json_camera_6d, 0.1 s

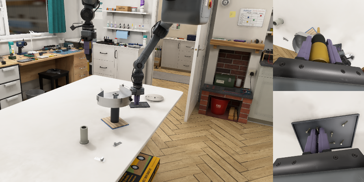R 0 89 1674, -6 94 33, 96 -4 27, 9. L -286 -235 1326, -6 94 33, 16 -32 93, 36. Base. Camera 652, 6 -94 -33
{"right": {"position": [0.000, 0.089, 1.674], "rotation": [-0.267, -0.335, 0.903, 0.962, -0.035, 0.271], "gripper": 0.009}, "left": {"position": [-0.286, -0.235, 1.326], "rotation": [-0.985, -0.107, 0.137, 0.164, -0.316, 0.935], "gripper": 0.036}, "base": [0.000, 0.000, 0.000]}

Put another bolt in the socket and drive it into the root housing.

{"right": {"position": [0.001, 0.088, 1.673], "rotation": [-0.267, -0.336, 0.903, 0.962, -0.036, 0.271], "gripper": 0.006}, "left": {"position": [-0.286, -0.236, 1.326], "rotation": [-0.985, -0.106, 0.136, 0.163, -0.318, 0.934], "gripper": 0.027}, "base": [0.000, 0.000, 0.000]}
